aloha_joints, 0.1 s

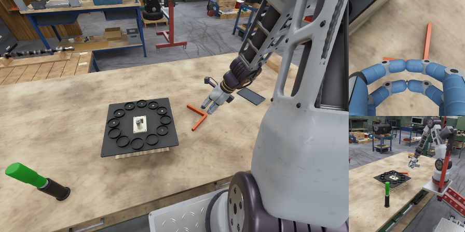R joints 26 27 129 56 26 -31, 727 -114 120, 28 27 -92, 68 -73 -1, 0, tips 19 -8 130, 18 5 130, -18 8 131, -18 -8 131. Torso joints 405. Base. Head -16 48. Camera 290 168 614, 64 -18 -74, -27 -96 0
[0.453, 0.480, 2.258, 0.980, 0.456, -0.539, 0.00, 0.019, -0.008, 0.130, 0.018, 0.005, 0.130, -0.018, 0.008, 0.131, -0.018, -0.008, 0.131, 0.405, 0.000, 0.000, 0.000, -0.277, 0.838]

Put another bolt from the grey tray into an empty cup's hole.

[0.303, 0.421, 2.299, 0.758, 0.352, -0.088, 0.00, 0.019, -0.006, 0.130, 0.018, 0.003, 0.128, -0.018, 0.004, 0.129, -0.018, -0.004, 0.129, 0.405, 0.000, 0.000, 0.000, -0.276, 0.838]
